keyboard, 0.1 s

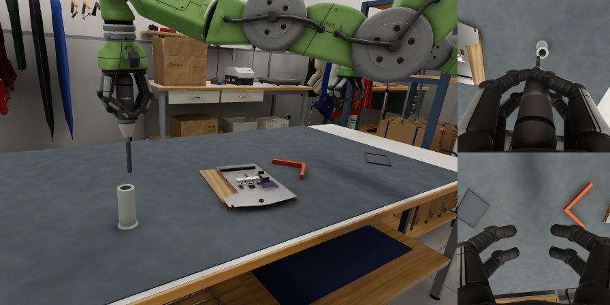R 456 137 1110, 0 100 0, -92 0 -40, 44, tips 18 -30 131, 18 30 131, -18 30 131, -18 -30 131. L -213 127 622, 1 99 12, -85 7 -52, 0, tips 22 3 141, 18 -9 143, -18 -8 143, -18 18 146. Base. Camera 404, 2 31 95, 100 -6 0

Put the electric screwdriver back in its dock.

L> a2 f3 s4
